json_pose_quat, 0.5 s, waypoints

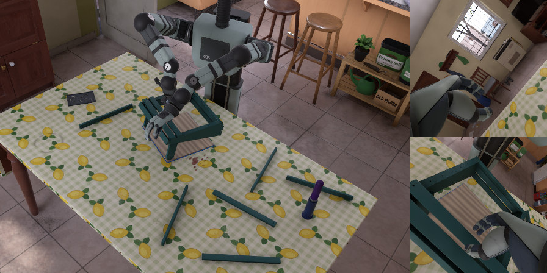R 422 -108 198, 28 -34 -90, -70 57 -43, 30, tips 12 19 105, 20 61 105, 5 61 106, -9 34 53. L 718 -43 324, 42 -10 -90, -84 33 -43, 30, tips 12 -18 105, 19 -60 106, 5 -61 105, -8 -34 55. Base. Camera 1766 503 1449, -69 -22 -69, -36 93 7
{"right": {"position": [0.422, -0.108, 0.198], "rotation": [0.057, -0.411, 0.884, -0.217], "gripper": 0.030, "thumb": [0.012, 0.019, 0.105], "index": [0.020, 0.061, 0.105], "middle": [0.005, 0.061, 0.106], "ring": [-0.009, 0.034, 0.053]}, "left": {"position": [0.718, -0.043, 0.324], "rotation": [0.149, -0.556, 0.801, -0.164], "gripper": 0.030, "thumb": [0.012, -0.018, 0.105], "index": [0.019, -0.060, 0.106], "middle": [0.005, -0.061, 0.105], "ring": [-0.008, -0.034, 0.055]}, "base": [0.000, 0.000, 0.000]}

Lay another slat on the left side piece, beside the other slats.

{"right": {"position": [0.422, -0.107, 0.217], "thumb": [0.012, 0.018, 0.105], "index": [0.020, 0.061, 0.106], "middle": [0.005, 0.061, 0.105], "ring": [-0.008, 0.034, 0.055]}, "left": {"position": [0.718, -0.043, 0.323], "thumb": [0.013, -0.019, 0.105]}}
